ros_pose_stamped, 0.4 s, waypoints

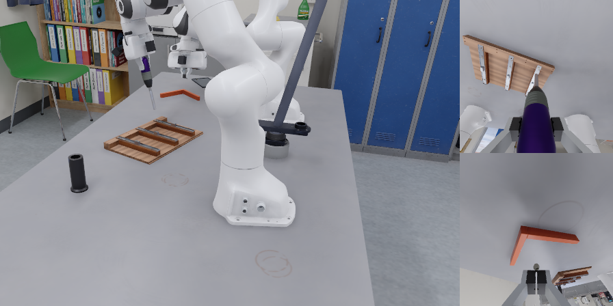R 474 -526 89, 0 43 -90, -94 31 15, 2. L 506 -107 233, -26 9 -96, -1 -100 -9, 35. Camera -71 1325 632, 15 -89 -44, -98 -19 5
right_pose: {position: {x: 0.4743, y: -0.5258, z: 0.0886}, orientation: {x: -0.559, y: 0.799, z: 0.181, w: 0.124}}
right_gripper: {position: 0.0019}
left_pose: {position: {x: 0.5065, y: -0.1073, z: 0.2331}, orientation: {x: -0.990, y: -0.002, z: 0.131, w: 0.046}}
left_gripper: {position: 0.0348}

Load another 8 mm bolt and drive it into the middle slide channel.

right_pose: {position: {x: 0.4953, y: -0.4552, z: 0.1000}, orientation: {x: -0.346, y: 0.887, z: 0.287, w: 0.109}}
right_gripper: {position: 0.0020}
left_pose: {position: {x: 0.4906, y: -0.0842, z: 0.3133}, orientation: {x: -0.999, y: 0.002, z: 0.047, w: 0.017}}
left_gripper: {position: 0.0000}
